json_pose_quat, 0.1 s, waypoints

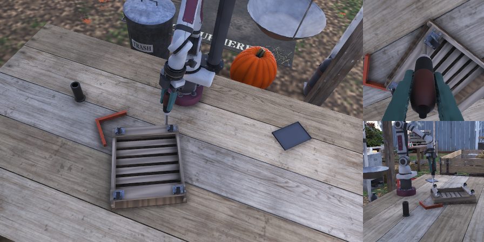R 255 4 220, 15 -9 -98, 55 84 0, 30. Camera 806 200 986, -54 -13 -83, -33 94 7
{"arm": {"position": [0.255, 0.004, 0.220], "rotation": [0.086, 0.286, 0.954, -0.024], "gripper": 0.030}}

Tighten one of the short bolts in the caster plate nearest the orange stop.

{"arm": {"position": [0.272, -0.021, 0.235], "rotation": [0.090, 0.294, 0.951, -0.028], "gripper": 0.000}}
